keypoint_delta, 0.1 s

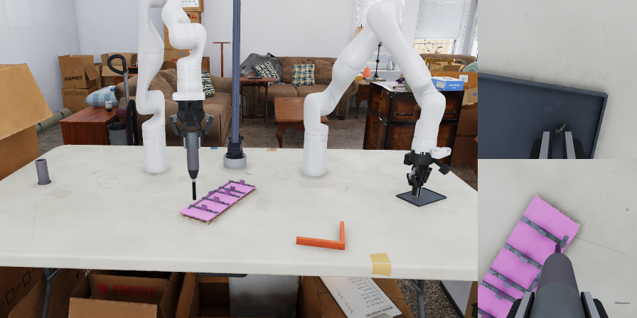R -144 343 1155, 0 100 1, -100 1 -6, 38. L 620 544 1240, 0 100 -1, -79 -1 -61, 9. Camera 585, 0 33 94, 100 0 0

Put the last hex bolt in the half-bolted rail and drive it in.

R500499500491499500510499501 L500500499501500494500500508
